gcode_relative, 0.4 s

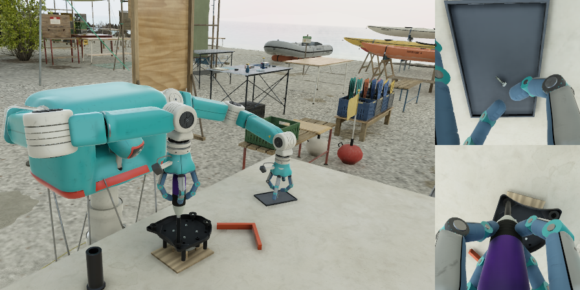R 446 -86 233, 2 0 -100, -80 60 -1, 28, tips 0 -22 120, 20 0 119, 0 19 119, -21 0 119. L 424 531 26, -1 0 -100, -96 -30 1, 11, tips 0 12 111, 93 0 111, 0 -12 111, -96 0 109. Base. Camera 1049 -732 675, -57 76 -32, 79 61 5

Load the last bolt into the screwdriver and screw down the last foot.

T1 G91 G1 X0.0 Y0.0 Z0.0 A0.0 B0.0 C0.0 S12.8
T2 G91 G1 X0.0 Y0.0 Z0.0 A0.0 B0.0 C0.0 S11.0
